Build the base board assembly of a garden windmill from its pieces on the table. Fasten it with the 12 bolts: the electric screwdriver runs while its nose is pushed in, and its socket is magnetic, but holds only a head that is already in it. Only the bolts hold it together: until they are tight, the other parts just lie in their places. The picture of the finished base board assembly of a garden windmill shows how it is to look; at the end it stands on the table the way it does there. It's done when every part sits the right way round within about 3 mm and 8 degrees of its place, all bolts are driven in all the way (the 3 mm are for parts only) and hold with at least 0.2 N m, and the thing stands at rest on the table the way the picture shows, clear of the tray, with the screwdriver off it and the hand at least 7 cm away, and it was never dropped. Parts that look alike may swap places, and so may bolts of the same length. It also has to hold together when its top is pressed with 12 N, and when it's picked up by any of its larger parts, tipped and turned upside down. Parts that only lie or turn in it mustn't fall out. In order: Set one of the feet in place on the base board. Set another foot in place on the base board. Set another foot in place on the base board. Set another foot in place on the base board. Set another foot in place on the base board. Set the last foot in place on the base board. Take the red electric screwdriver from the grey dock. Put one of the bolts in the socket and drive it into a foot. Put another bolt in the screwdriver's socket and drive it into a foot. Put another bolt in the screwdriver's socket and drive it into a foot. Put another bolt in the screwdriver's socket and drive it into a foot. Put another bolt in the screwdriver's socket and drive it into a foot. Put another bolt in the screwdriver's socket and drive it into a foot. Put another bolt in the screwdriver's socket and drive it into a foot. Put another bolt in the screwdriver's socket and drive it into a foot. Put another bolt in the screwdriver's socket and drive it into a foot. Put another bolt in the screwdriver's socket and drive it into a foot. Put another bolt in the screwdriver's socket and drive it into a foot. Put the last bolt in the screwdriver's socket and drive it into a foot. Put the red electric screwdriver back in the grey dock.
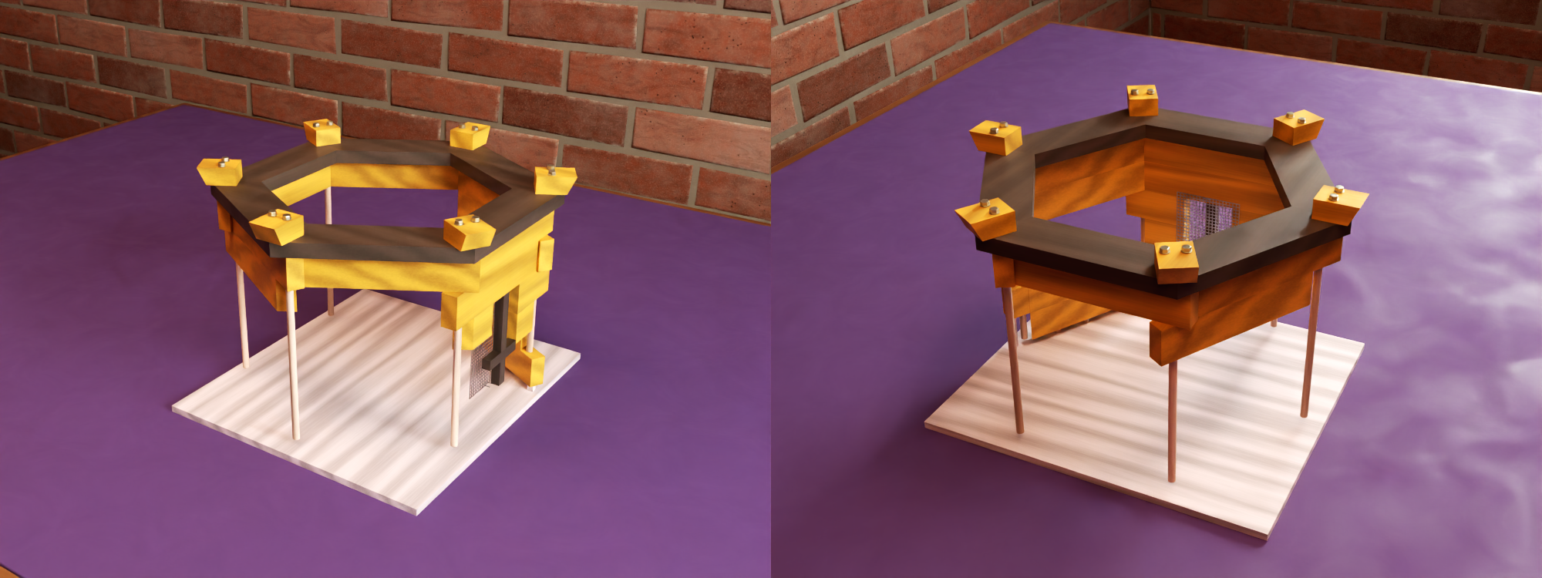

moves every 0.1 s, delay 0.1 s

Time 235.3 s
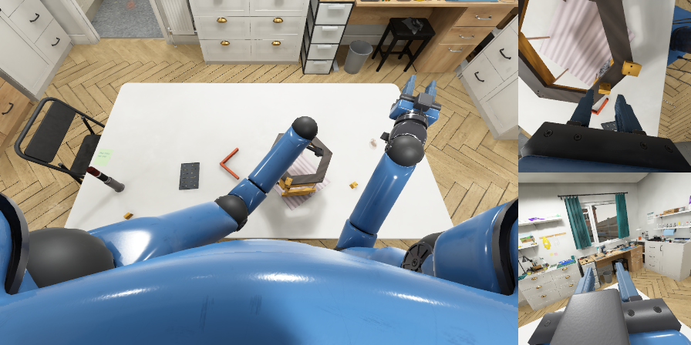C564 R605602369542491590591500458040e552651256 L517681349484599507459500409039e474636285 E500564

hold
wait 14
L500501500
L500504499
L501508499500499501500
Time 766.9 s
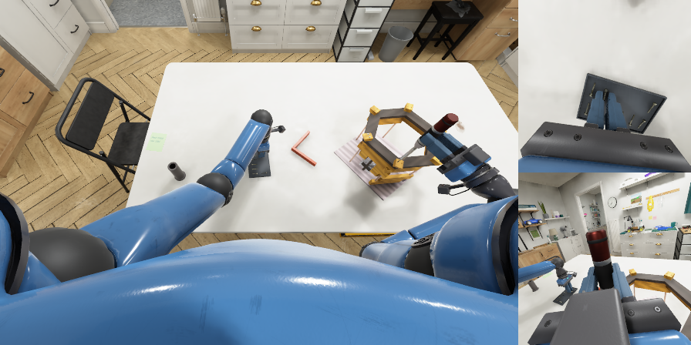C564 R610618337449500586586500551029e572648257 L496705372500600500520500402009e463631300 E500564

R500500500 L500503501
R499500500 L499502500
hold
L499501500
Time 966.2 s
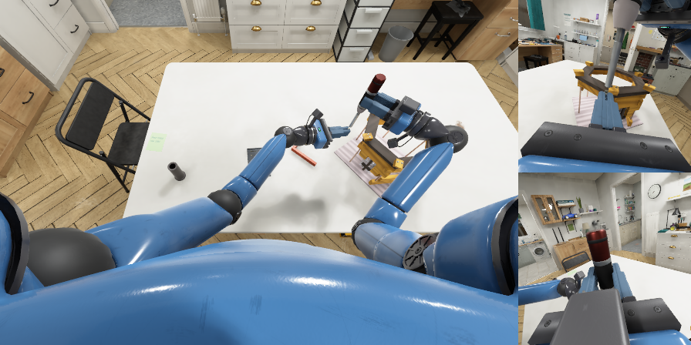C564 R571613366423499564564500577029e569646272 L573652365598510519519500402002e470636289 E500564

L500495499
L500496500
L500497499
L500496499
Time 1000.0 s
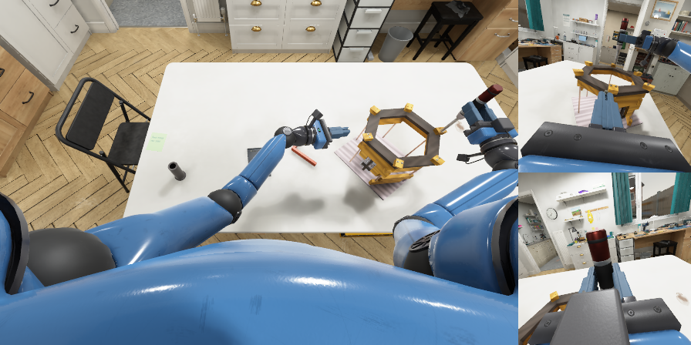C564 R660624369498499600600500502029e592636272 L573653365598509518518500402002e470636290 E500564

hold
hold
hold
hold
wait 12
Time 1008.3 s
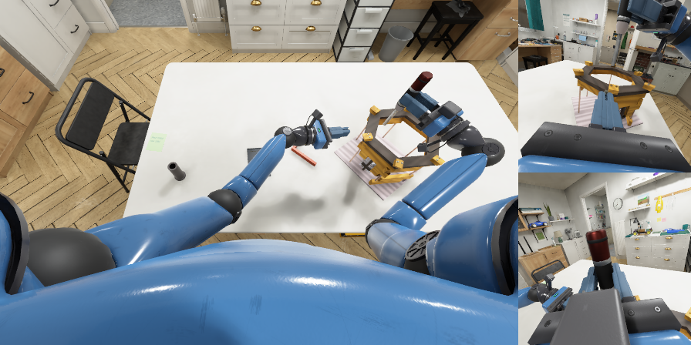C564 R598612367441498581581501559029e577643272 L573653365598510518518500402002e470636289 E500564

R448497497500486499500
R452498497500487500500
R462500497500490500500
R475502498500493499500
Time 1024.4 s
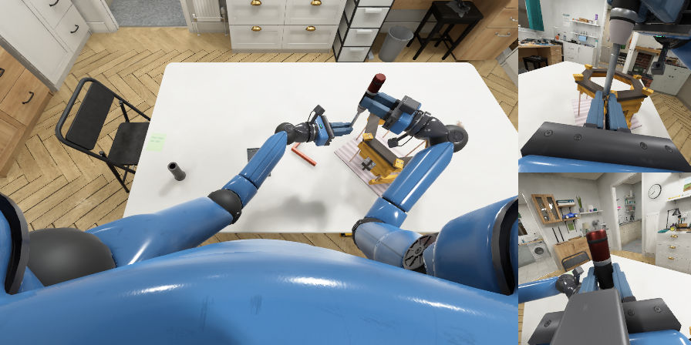C564 R571613366423499564564500577029e569645273 L573649365598510518518500402010e470636289 E500564

hold
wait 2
L499500499500500500504
L498500499
R502499499500501500500 L495500498
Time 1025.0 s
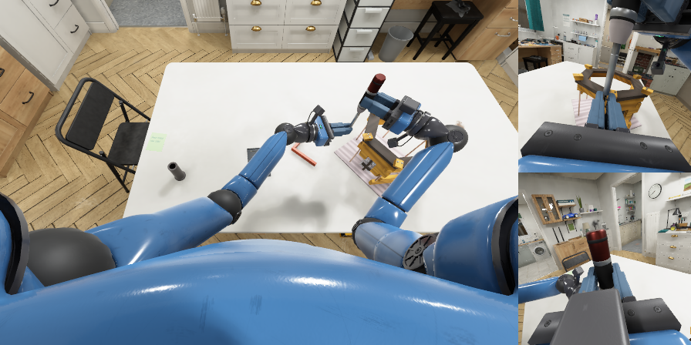C564 R571613366423499563563500577029e569645273 L573649365598510518518500402009e469636289 E500564

R507499500500502500500 L490500498
R516499501501505500500 L485500497500499501500
R527498502500508501500 L482502497499500504497
R537499503500511501500 L478508494499501509500
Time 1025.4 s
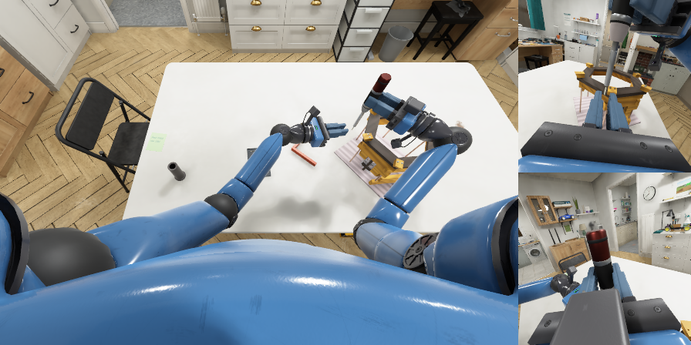C564 R574613366425499566566500575029e570645272 L569649364598511518519500402013e467638287 E500564

R547499504500513501500 L473516492498501516500
R552499504500515501500 L466524491497501523500
R553498504500516500500 L461529491496502528500
R552498504500516500500 L456532491495502531500
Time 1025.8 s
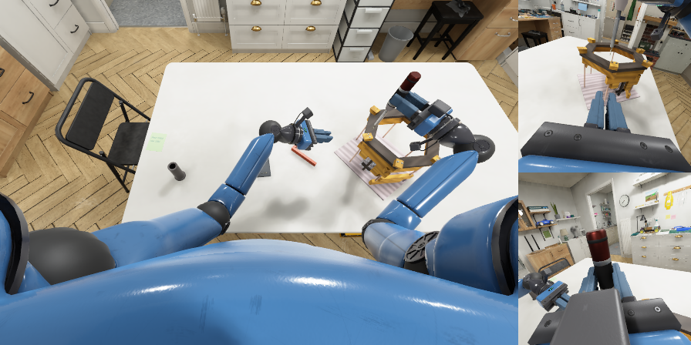C564 R597613368441498581581501559029e575644272 L555658361591539516516502401010e461642283 E500564

R553496504500515500500 L452533490495501533500
R554496504500515500500 L450532489495501534500
R553497504500516500500 L450531489495502534500
R553499503500516500500 L450530489495502534500
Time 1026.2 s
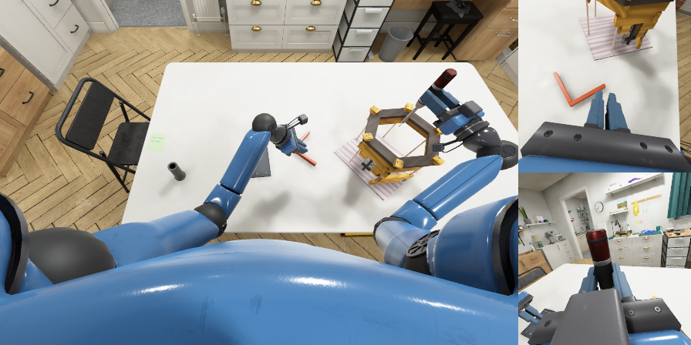C564 R618612370458498591591501542029e582641272 L537670357567574511514502401010e459643282 E500564

R553498503500516500500 L450530489495502535500
R553498503500516500500 L450529490495502534500
R551498502500515499500 L452528489496502532500
R546499501500514499500 L457526490496502529500
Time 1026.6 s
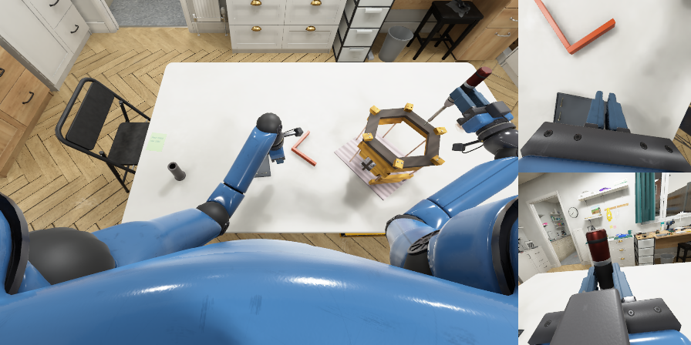C564 R641612371481499598598501519029e588638273 L514683352523597504511501401010e461642283 E500564

R536503501500511499500 L467523492496502523500
R526506500500508500500 L478518494498502516500
R514508500 L489512497499501508500
R505507501500502500500 L496506499499500503500
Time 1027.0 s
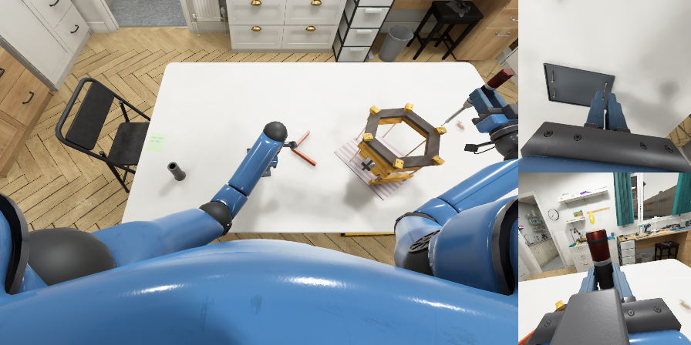C564 R658614372498499600600501502029e593635274 L499694349487599499509500400010e463641282 E500564

R501505501 L498502499500500501500
R499502500
L500500500
hold
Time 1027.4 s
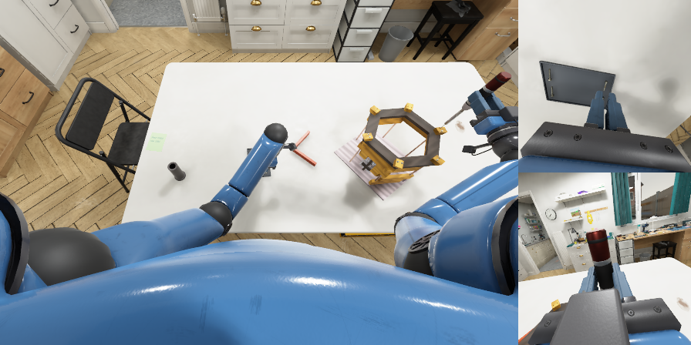C564 R659616372499499600600500501029e593635274 L498695349486599499509500400010e463641282 E500564

hold
R500499500
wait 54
R500500500 L500503499
R501500501 L500506499
L500512499
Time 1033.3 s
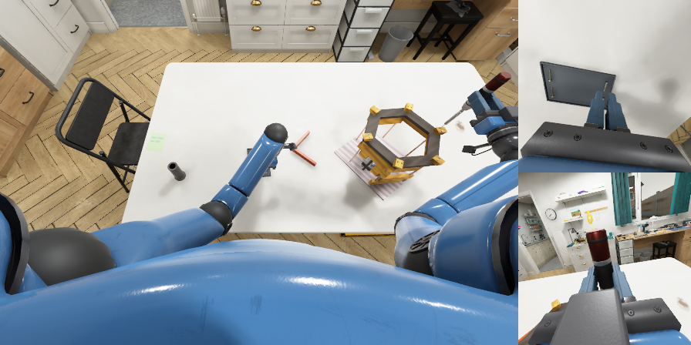C564 R659617372499499600600500501029e593635274 L499696349486599499509500400010e463641283 E500564

R500499500 L500516500
R499500499 L500514500
R499500499 L499509500
R500500500 L499506499
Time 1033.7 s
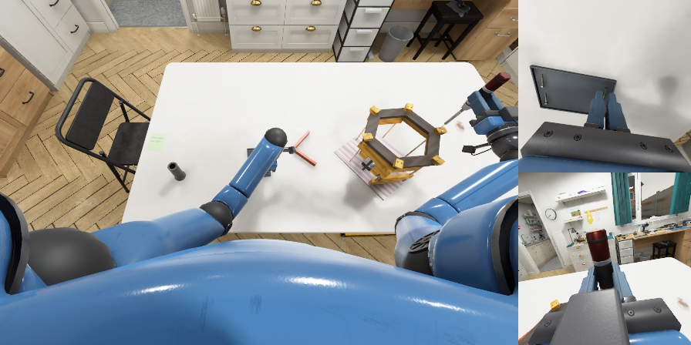C564 R660617372499499600600501501029e593635274 L499702349486599498509500400010e463641283 E500564

R500500500 L499503500
L500502500
R500500499 L500502500
R500501500 L500502500
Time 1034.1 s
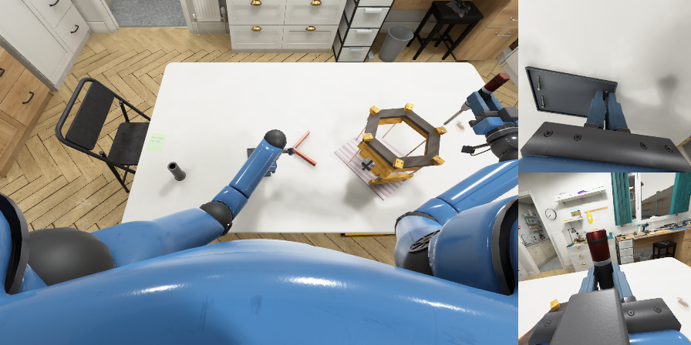C564 R660617373499499600600501501029e593635274 L499704349486599499509500400010e463641283 E500564

hold
L500500501
R499499499501500499500 L500500502
L500499503
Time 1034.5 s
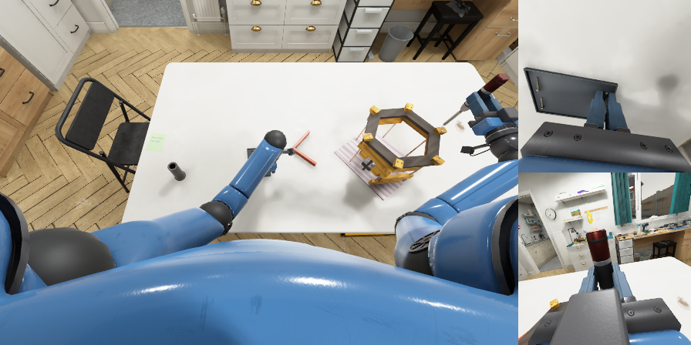C564 R660618373499499600600501501029e593635274 L499705349486599499509500400010e463641283 E500564

L500499502
R500499500 L500500501
L500500500
L499500499
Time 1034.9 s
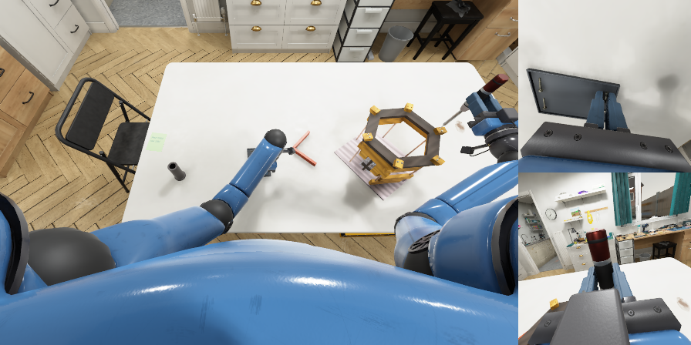C564 R660618372499499600600500501029e593635274 L499705350486599499509500400010e464641284 E500564

L498500498
L497500499
L496499500
L497500500
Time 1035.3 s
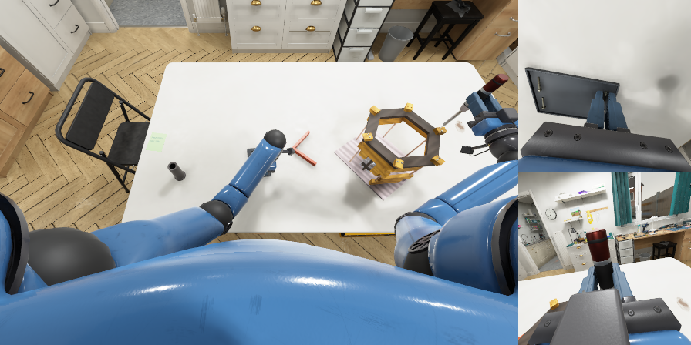C564 R660618373499499600600500501029e593635274 L498705350486599499509500400010e463641283 E500564

L499502499
L500502499
L500502499
hold
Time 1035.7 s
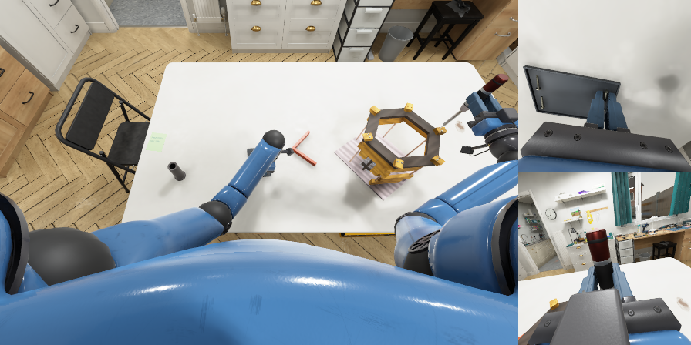C564 R660618373499499600600500501029e593635274 L498705350486599499509500400010e463641283 E500564

L499500500500500499500
L499500501500500498500
L499500501500500498500
L500500501500500498500
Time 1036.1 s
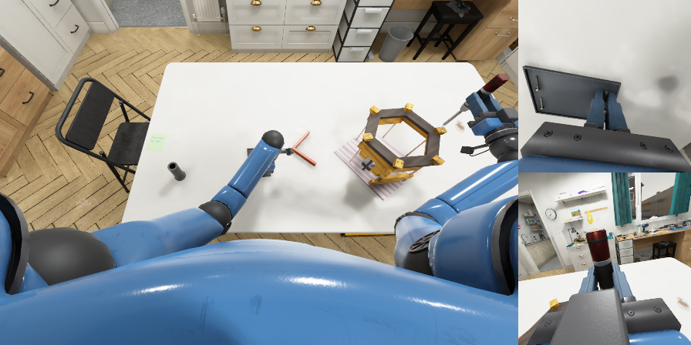C564 R660618373499499600600500501029e593635274 L497706350487599499509500400010e462641283 E500564

L500500502
L500500501500500499500
hold
L500499498500500499500
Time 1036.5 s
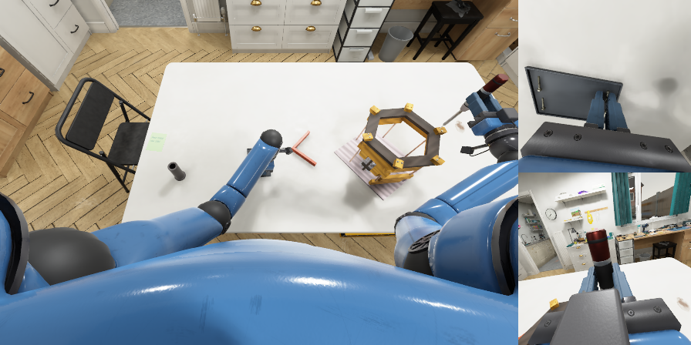C564 R660618373499499600600500501029e593635274 L497706351489599499509500400010e462641283 E500564

L501499497500500498500
L500500498501500496500
L500500499501500494500
L500500500500500494500
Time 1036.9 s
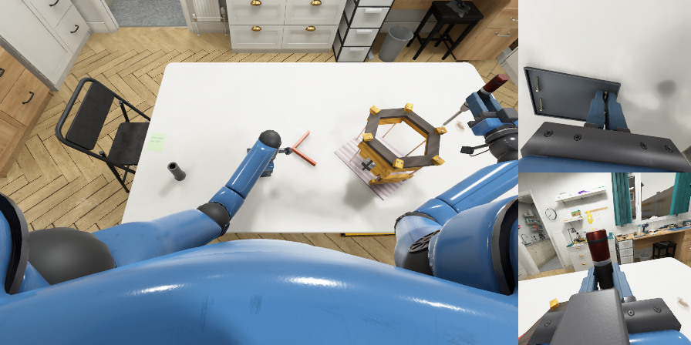C564 R660618373499499600600500501029e593635274 L498706350493600499509500400010e461642282 E500564

L499501500500500495500
hold
L499501500
hold
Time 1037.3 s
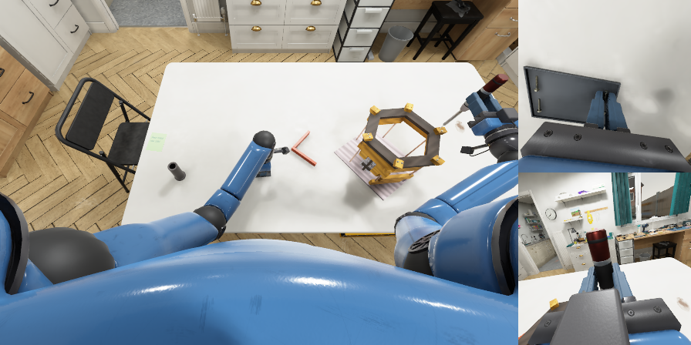C564 R660618373499499600600500501029e593635274 L498706350500600499509499400010e458644280 E500564

hold
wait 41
L499500500500500500503
R500501500 L499500500500500500503
R499503500 L500501500500500500503
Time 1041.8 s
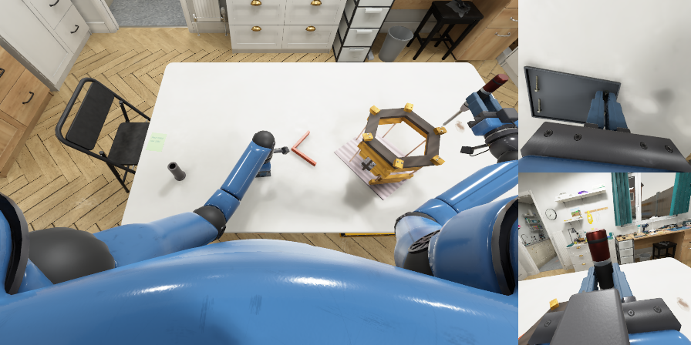C564 R660618373499499600600500501029e593635274 L497706350500600499509499400010e458644280 E500564

R499504499 L500500500500500500503
R500504500 L500501500500500500496
R500504500
R500502500
